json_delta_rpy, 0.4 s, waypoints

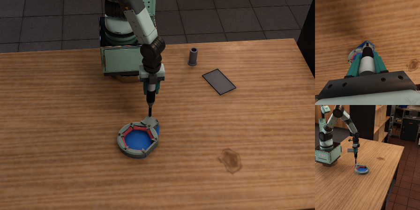R 330 65 195, 0 0 -100, -1 100 0, 36. Camera 1486 -98 1429, -65 11 -75, 12 99 4

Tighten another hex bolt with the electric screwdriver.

{"arm": {"position": {"x": 0.0, "y": 0.0, "z": -3.4}, "rotation": {"roll": -0.1, "pitch": 0.0, "yaw": 0.0}, "grip": 0.27}}
